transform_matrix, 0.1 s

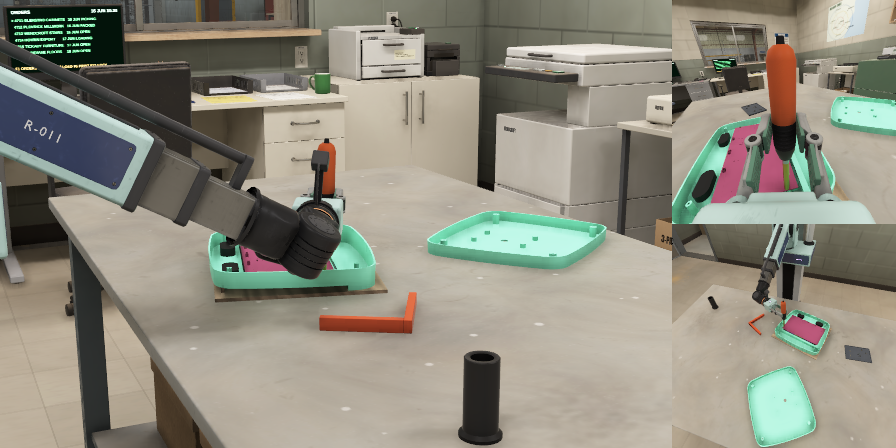R 655 149 154, 49 87 8, 87 -49 -4, 29. Base. Camera 56 -1239 473, 40 89 -23, 91 -41 -1
matrix: -0.004 0.873 0.488 0.655 -0.091 -0.487 0.869 0.149 0.996 -0.041 0.081 0.154; gripper: 0.029
base: 0.000 0.000 0.000

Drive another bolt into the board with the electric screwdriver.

matrix: -0.006 0.872 0.489 0.655 -0.061 -0.488 0.871 0.151 0.998 -0.025 0.057 0.150; gripper: 0.000
